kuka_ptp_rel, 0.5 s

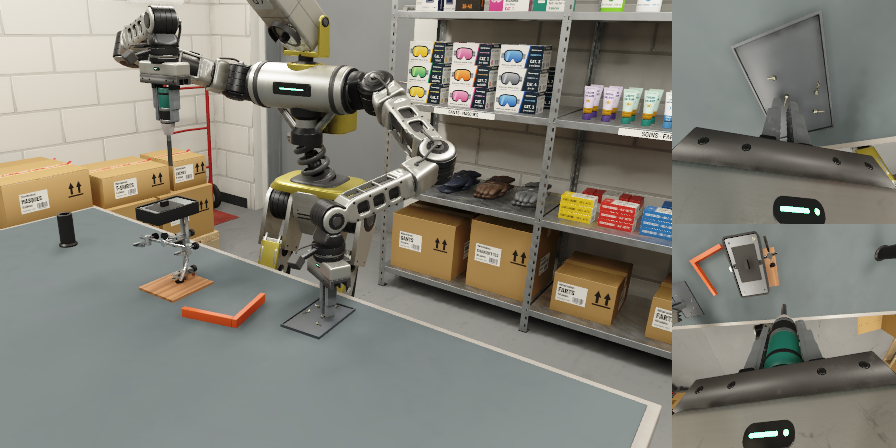R joints 111 37 -86 99 -71 103 -115, 421 -143 386, 1 -1 -100, 0 -100 1, 34. L joints 53 51 -73 84 -112 75 -2, 457 309 22, 0 0 -100, -56 -83 0, 10. Torso joints 438. Base. Camera 1419 835 595, -83 -44 -33, -48 88 2

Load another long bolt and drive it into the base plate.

R: GRIP(0.0)
L: PTP_REL {A1 -0.46, A2 -0.51, A3 -0.18, A4 -0.97, A5 -0.27, A6 -0.74, A7 -0.32}
L: GRIP(9.8)
